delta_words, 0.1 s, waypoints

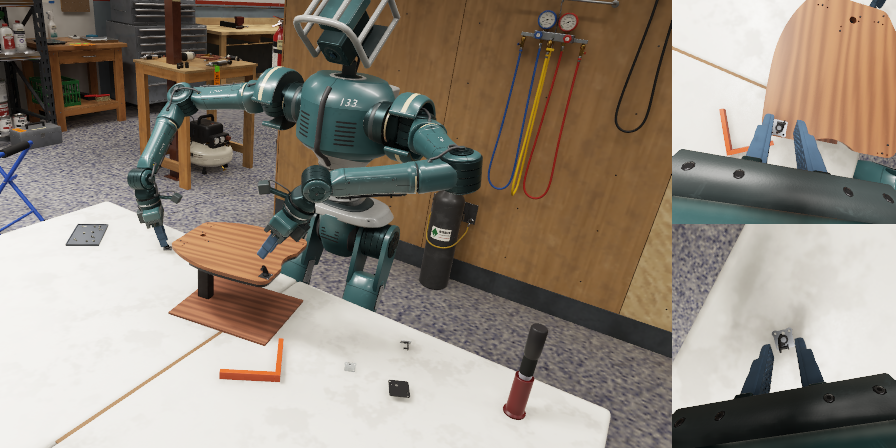R -463 777 1485, 25 97 7, 25 0 -97, 28. L -101 556 1061, -47 86 19, 36 0 93, 26. Base. Camera 808, 4 41 91, 100 -10 0

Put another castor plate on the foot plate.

R right 2 down 7 away 1 tipaway 0 L right 0 tipright 1 B500500500
